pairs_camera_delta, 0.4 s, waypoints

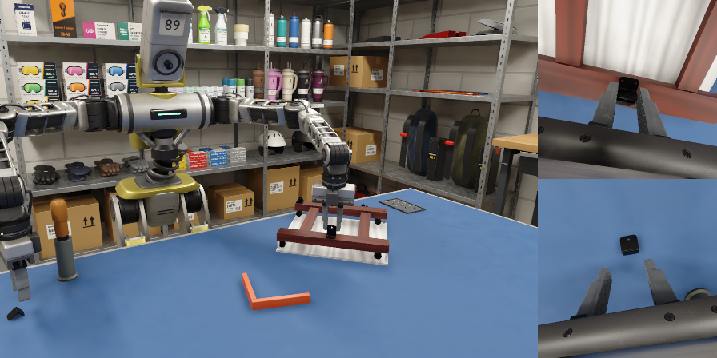R -511 228 833, -1 96 26, -67 -20 72, 43. L 177 131 1132, 0 95 32, 97 8 -24, 25. Base. Camera 507, 1 -96 -26

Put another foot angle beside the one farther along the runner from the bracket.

R: position x=+0 y=+0 z=+0 | L: position x=-1 y=+5 z=+1 rotation rx=+0.1 ry=+0.0 rz=+0.1 grip=-3 | base forward=+0 left=+0 turn_left=+0.0
